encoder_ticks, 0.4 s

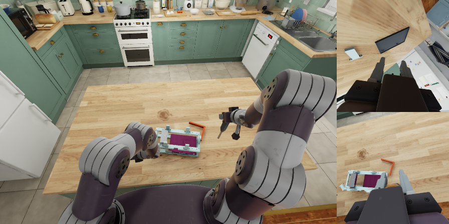R joints 31 13 28 115 -59 -22 33, 470 -350 350, 64 -1 -77, -1 -100 0, 35. L joints -27 51 62 59 -75 53 -61, 407 207 106, 23 75 -62, -45 65 61, 44. Torso joints 840. Base. Camera 19 -9 952, 64 -6 -76, -9 -100 0
2400,2195,2366,3356,1379,1795,2419,35,1743,2627,2758,2715,1200,2652,1353,44,840,0,0,2048

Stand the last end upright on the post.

2400,2194,2363,3358,1374,1797,2424,31,1768,2613,2890,2594,904,2529,1671,44,840,0,0,2048
